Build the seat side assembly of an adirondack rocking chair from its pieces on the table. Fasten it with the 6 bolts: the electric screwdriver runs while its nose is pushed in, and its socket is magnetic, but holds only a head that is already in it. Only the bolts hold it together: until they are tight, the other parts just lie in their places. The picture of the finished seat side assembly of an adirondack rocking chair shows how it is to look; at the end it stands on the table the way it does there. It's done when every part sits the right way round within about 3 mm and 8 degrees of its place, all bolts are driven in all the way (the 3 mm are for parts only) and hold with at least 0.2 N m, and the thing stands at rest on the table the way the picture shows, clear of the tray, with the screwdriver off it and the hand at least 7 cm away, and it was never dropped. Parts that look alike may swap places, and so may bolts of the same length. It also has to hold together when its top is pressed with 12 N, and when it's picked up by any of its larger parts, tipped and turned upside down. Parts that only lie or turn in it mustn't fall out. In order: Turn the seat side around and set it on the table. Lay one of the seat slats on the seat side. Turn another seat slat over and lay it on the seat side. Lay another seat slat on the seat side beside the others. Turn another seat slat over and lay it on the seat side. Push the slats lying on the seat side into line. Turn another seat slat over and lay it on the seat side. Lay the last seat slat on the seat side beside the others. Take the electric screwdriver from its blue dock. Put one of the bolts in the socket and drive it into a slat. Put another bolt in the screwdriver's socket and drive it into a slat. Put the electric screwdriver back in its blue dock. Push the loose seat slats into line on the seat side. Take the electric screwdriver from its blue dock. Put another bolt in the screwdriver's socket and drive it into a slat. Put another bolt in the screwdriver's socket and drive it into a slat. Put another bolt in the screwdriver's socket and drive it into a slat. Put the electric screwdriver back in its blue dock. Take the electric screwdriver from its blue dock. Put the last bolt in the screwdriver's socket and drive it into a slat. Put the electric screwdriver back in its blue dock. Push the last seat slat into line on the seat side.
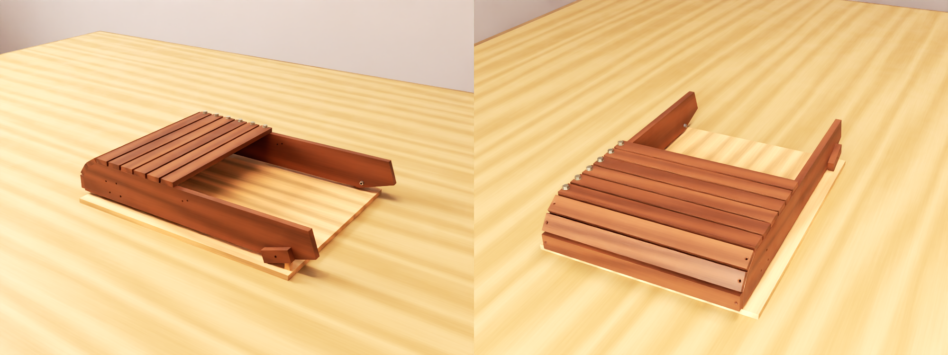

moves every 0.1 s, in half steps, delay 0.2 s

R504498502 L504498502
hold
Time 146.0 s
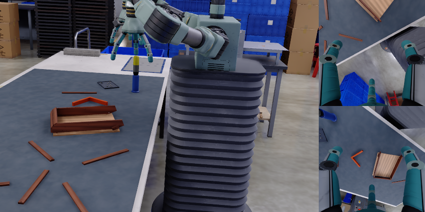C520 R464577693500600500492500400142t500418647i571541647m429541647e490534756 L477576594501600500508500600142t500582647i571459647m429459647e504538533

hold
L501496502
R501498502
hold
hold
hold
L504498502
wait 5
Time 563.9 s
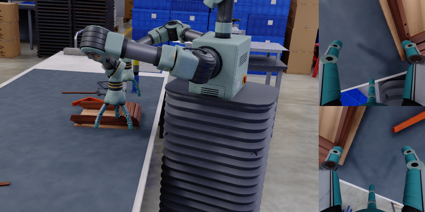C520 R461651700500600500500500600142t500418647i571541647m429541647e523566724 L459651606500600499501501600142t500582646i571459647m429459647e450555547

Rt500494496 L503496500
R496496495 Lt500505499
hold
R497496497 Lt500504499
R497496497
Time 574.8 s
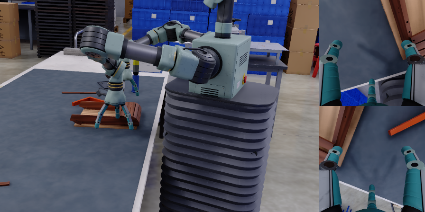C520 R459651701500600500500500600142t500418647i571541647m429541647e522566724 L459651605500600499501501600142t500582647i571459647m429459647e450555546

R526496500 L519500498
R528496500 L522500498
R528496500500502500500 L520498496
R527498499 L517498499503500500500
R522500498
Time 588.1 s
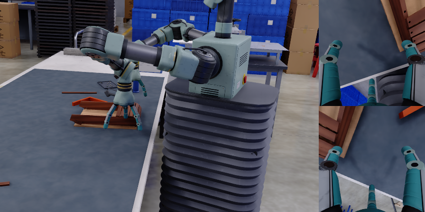C520 R470651701500600500501500600142t500418647i571541647m429541647e529565729 L469651604500600500501500600142t500582646i571459647m429459647e450556547

R502498493 L501500504
hold
L504498505
R502498496
R502498496
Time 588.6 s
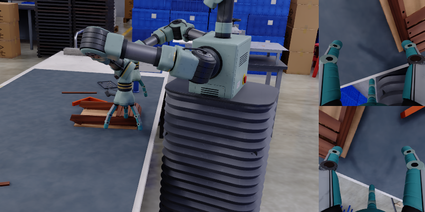C520 R470651701500600500501500600142t500418647i571541647m429541647e529565729 L469651605500600500501500600142t500582646i571459647m429459647e450556548

L503498500
L501498502
R500498497
hold
R497498497
R496498498
R496498498t500499499 Lt500501500
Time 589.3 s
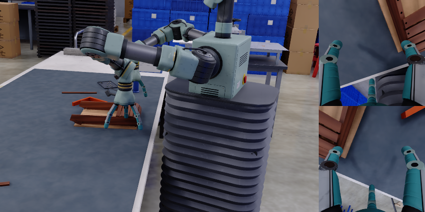C520 R470651700500600500501500600142t500419647i571541647m429541647e529565729 L469651606500600500501500600142t500581647i571459647m429459647e450556548

hold
Rt500498499
R501498502 L502498496
R501496502
L502498493
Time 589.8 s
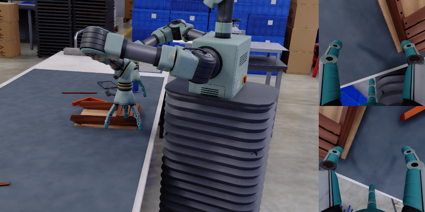C520 R469651700500600500501500600142t500419647i571541647m429541647e528565729 L469651606500600500501500600142t500581647i571459647m429459647e450556548

R501496502 L505498493
R503496503 L512500493
R505496506 L519500495
R511498507t500500501 L525500495
R517498505 L524498498
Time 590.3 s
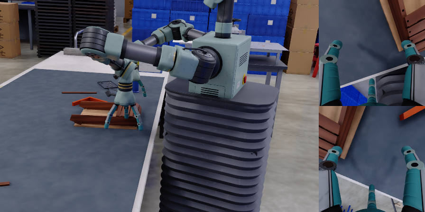C520 R469651701500600500501500600142t500417646i571541647m429541647e528565729 L470651605500600500501500600142t500582647i571459647m429459647e450556548

R523498502 L524496498
R526496500t500501500 L517496499
R524496498 L513496500
R520498496 L507498502
R515498496 L503498503
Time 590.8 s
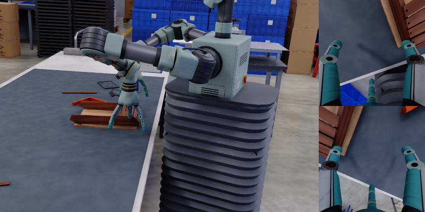C520 R473651702500600500501500600142t500418647i571541647m429541647e531565731 L474651605500600500501500600142t500582647i571459647m429459647e450557549

L501498504
hold
R502498496 L503496503
R501498494 L503498503
R501498492
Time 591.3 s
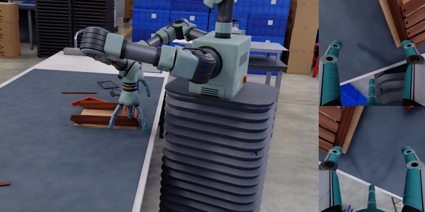C520 R474651701500600500501500600142t500418647i571541647m429541647e532565731 L474651605500600500501500600142t500582647i571459647m429459647e450557550

L503498503
R501496494
hold
hold
L500498500
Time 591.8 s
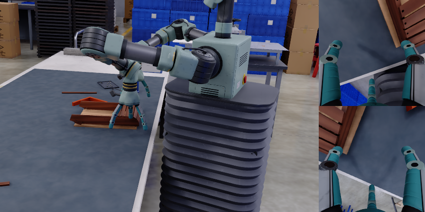C520 R474651700500600500501500600142t500419647i571541647m429541647e532565731 L474651606500600500501500600142t500581647i571459647m429459647e449557551

Rt500499499
R502498499 L499498498t500502499
Rt500498499
R499498498 Lt500503499
L503498497
L503498497
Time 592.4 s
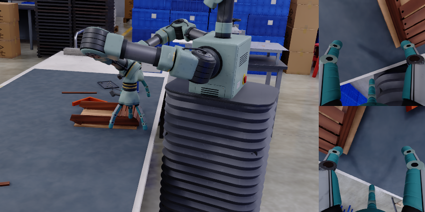C520 R474651700500600500501500600142t500419647i571541647m429541647e532565731 L474651606500600500501500600142t500581647i571459647m429459647e449557550

L503498495t500503499
Rt500498499
R501496502 L502498493
R503496503 L501496492t500502499
R499494506 L495492491
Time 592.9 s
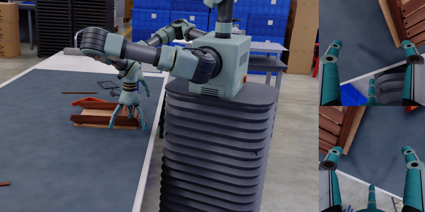C520 R474651700500600500501500600142t500418646i571541647m429541647e531565731 L474651605500600500501500600142t500583647i571459647m429459647e449557550

R496492508 L488486492t500499500
R486484509t500501501 L478478492e507478487
R477474506 L469472494
R467466504 L463466496
R464464503 L463466496
